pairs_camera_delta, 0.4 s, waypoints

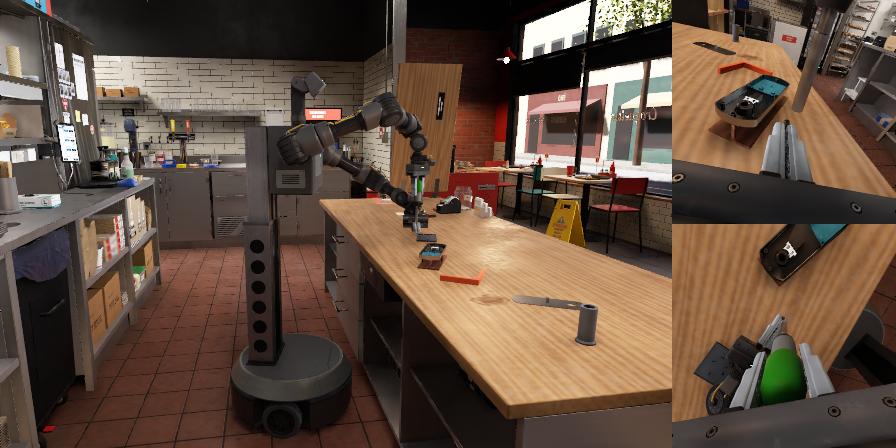R 347 -135 1971, 0 98 19, -73 13 -67, 35. L 352 27 2010, -8 41 -91, -100 -1 8, 2. Base. Camera 1272, 0 -98 -19

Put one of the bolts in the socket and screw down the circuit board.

R: position x=+2 y=+8 z=+2 grip=-35 | L: rotation rx=+0.1 ry=+0.0 rz=-0.1 grip=-1 | base forward=+0 left=+0 turn_left=+0.1
